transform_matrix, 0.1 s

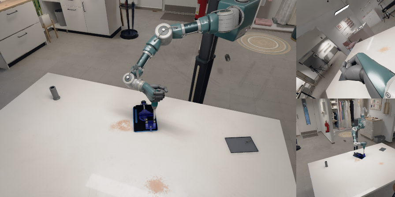R 71 -619 260, 64 76 -11, 76 -65 2, 0, tips 35 65 102, 20 41 65, 5 36 68, -9 30 66, -21 29 64. Base. Camera 549 -1209 886, -55 51 -66, 68 73 0
matrix: 0.054 0.763 0.644 0.071 0.098 -0.646 0.757 -0.619 0.994 0.023 -0.109 0.260; gripper: 0.000; thumb: 0.035 0.065 0.102; index: 0.020 0.041 0.065; middle: 0.005 0.036 0.068; ring: -0.009 0.030 0.066; little: -0.021 0.029 0.064
base: 0.000 0.000 0.000

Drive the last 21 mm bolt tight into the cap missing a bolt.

matrix: 0.059 0.763 0.644 0.071 0.103 -0.646 0.756 -0.619 0.993 0.022 -0.117 0.258; thumb: 0.035 0.065 0.101; index: 0.019 0.047 0.058; middle: 0.005 0.043 0.056; ring: -0.011 0.043 0.053; little: -0.021 0.039 0.047
